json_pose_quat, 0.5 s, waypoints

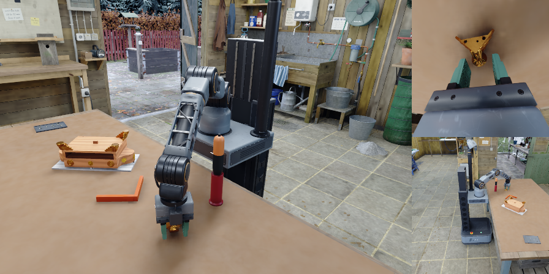R 547 335 25, -1 -1 -100, -86 52 0, 45. Base. Camera 903 812 549, -64 -66 -39, -73 69 3
{"arm": {"position": [0.547, 0.335, 0.025], "rotation": [0.006, 0.491, -0.871, 0.003], "gripper": 0.045}, "base": [0.000, 0.000, 0.000]}

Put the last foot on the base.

{"arm": {"position": [0.548, 0.336, 0.016], "gripper": 0.035}}
